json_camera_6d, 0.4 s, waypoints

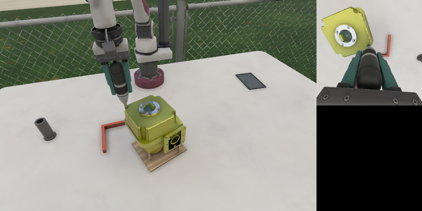R -106 -48 514, 7 75 66, -99 15 -7, 36. Camera 561, -4 -76 -65
{"arm": {"position": [-0.106, -0.048, 0.514], "rotation": [0.152, 0.642, -0.752, -0.986, 0.150, -0.072], "gripper": 0.036}}

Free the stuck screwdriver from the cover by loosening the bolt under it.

{"arm": {"position": [-0.105, -0.048, 0.512], "rotation": [0.605, 0.497, -0.623, -0.793, 0.445, -0.415], "gripper": 0.000}}
